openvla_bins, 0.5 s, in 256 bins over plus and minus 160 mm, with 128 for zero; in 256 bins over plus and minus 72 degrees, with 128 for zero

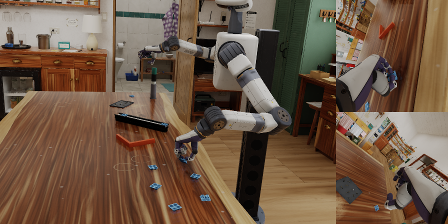R -153 -320 2185, -49 77 41, -86 -50 -10, 26, tips 16 19 106, 17 76 107, 6 44 74, -10 40 66, -21 39 60. L 60 195 1359, -20 98 6, 82 20 -54, 0, tips 18 -37 106, 19 -57 107, 6 -44 66, -10 -42 58, -22 -40 53. Base. Camera 574, 5 -96 -28

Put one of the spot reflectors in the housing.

128 128 128 128 128 128 70 128 128 128 128 128 128 128 128 128 128 128 128 128 128 128 127 127 128 110 146 151 0 128 128 128 128 128 128 128 128 128 128 128 129 128 128 128 128 128 128
